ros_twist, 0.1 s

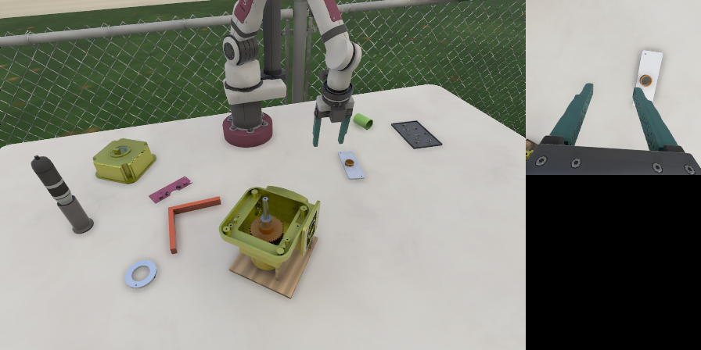R 254 179 105, -18 5 -98, 13 99 3, 58. Camera 866 -125 561, -74 15 -65, 22 97 -4

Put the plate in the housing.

twist: {linear: {x: -0.013, y: 0.166, z: -0.098}, angular: {x: -0.08, y: 0.11, z: -0.09}}
gripper: {position: 0.058}
